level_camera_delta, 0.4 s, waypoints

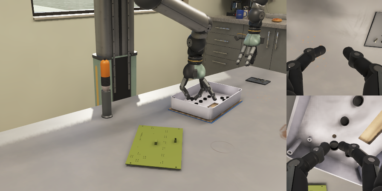R 213 449 1183, -1 100 0, 100 1 -8, 13, tips 0 -16 145, 23 91 138, 0 14 147, -23 91 138. L 552 372 1480, 0 100 0, 66 0 75, 29, tips 0 24 145, 23 -103 129, 0 -22 146, -23 -102 129. Base. Camera 514, 0 35 94, 100 -1 0

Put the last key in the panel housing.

R500517499500500500487t500504499i500500500m500495498r500500500 L500500500500500500501t500500500i500501500m500500500r500500500 B500500500
